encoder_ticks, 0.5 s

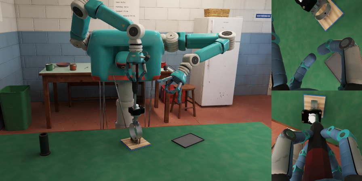R joints 126 20 -111 83 134 -63 173, 425 28 338, 1 0 -100, -26 -97 0, 21, tips 0 -17 122, 18 0 122, 0 18 122, -16 0 123. L joints 57 87 -74 140 -111 30 -83, 357 201 247, 33 -60 -73, -91 -42 -7, 9, tips 0 11 111, 90 0 114, 0 -11 111, -90 0 114. Torso joints 511. Base. Camera 1522 -62 587, -96 8 -27, 8 100 1
3484,2277,786,2988,3576,1331,4012,21,0,-17,122,18,0,122,0,18,122,-16,0,123,2693,3038,1210,3636,782,2387,1099,9,0,11,111,90,0,114,0,-11,111,-90,0,114,511,0,0,2048

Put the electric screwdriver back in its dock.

3481,2274,784,2988,3575,1334,4012,6,1,4,110,-12,0,102,5,-12,103,13,0,104,2693,3038,1210,3635,783,2386,1098,9,0,10,111,94,0,110,0,-11,111,-94,0,110,511,0,0,2048
